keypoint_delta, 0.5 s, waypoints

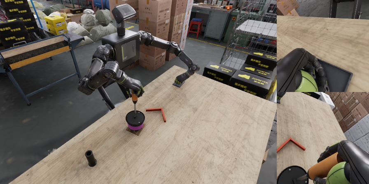R -26 573 664, 3 100 3, 99 -3 14, 28, tips 15 24 124, 24 67 125, 6 67 125, -10 43 56, -21 41 51. L 383 886 1198, -5 98 20, 97 0 25, 0, tips 18 -38 106, 19 -51 107, 7 -45 64, -10 -42 57, -22 -41 52. Base. Camera 884, -1 64 77, 100 1 0

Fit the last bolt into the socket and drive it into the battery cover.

R500499500516499503486500499t502521494i498489497m500491497r500500500l501499501 L500501500500500501500500501t500497499i500503499m500500500r500500500l500500500 B500500500
